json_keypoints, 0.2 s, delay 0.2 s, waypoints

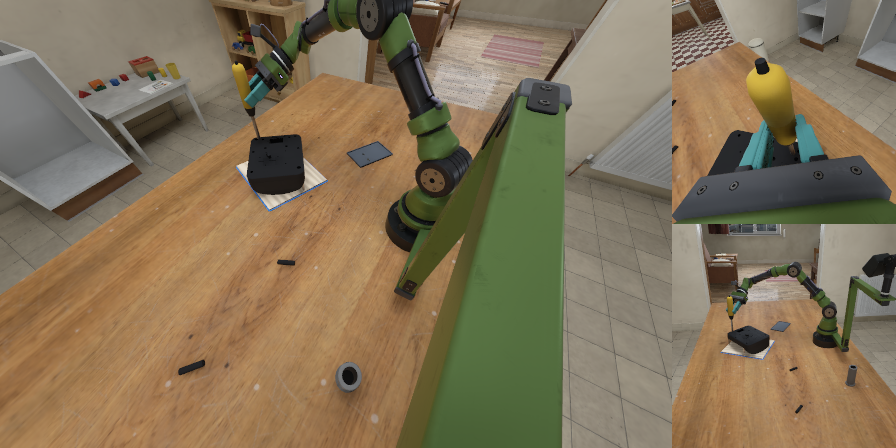R 572 -31 224, 45 72 -53, 85 -53 1, 33. Camera 16 436 537, 29 -51 -81, -87 -49 0
{"arm": {"points": [517.1, -117.3, 287.5, 549.1, -17.2, 223.8, 594.3, -45.3, 224.5]}}

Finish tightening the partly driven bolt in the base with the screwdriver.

{"arm": {"points": [399.0, -92.0, 287.1, 444.9, -0.2, 224.0, 463.0, -11.6, 224.3]}}
